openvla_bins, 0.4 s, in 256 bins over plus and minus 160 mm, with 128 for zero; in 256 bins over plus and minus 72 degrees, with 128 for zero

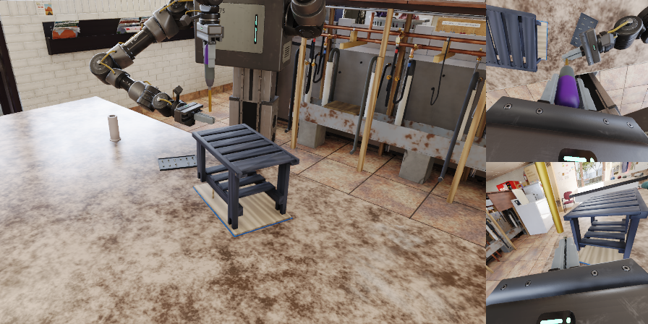R -113 -147 1288, 86 32 -40, -50 37 -78, 2. L -111 -328 1203, -4 90 44, -42 -42 81, 33. Base. Camera 624, 3 -90 -44

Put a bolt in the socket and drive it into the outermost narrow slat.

128 128 128 128 128 128 1 127 137 130 128 128 128 0 128 128 128
